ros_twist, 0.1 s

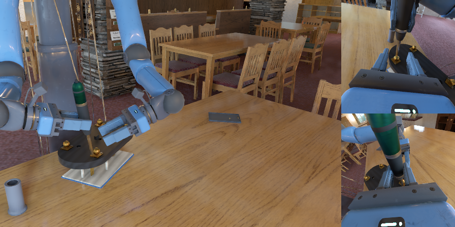R 528 -131 219, 11 96 -27, 99 -13 -9, 30. L 532 -72 164, -21 -91 -37, -98 20 6, 50. Base. Camera 1291 -403 573, -74 55 -38, 58 81 3

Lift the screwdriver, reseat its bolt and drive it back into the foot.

right_twist: {linear: {x: -0.007, y: -0.004, z: 0.015}, angular: {x: 0.00, y: 0.00, z: 0.00}}
right_gripper: {position: 0.000}
left_twist: {linear: {x: 0.000, y: 0.000, z: 0.000}, angular: {x: 0.00, y: 0.00, z: 0.00}}
left_gripper: {position: 0.050}
cmd_vel: {linear: {x: 0.000, y: 0.000}, angular: {z: 0.00}}
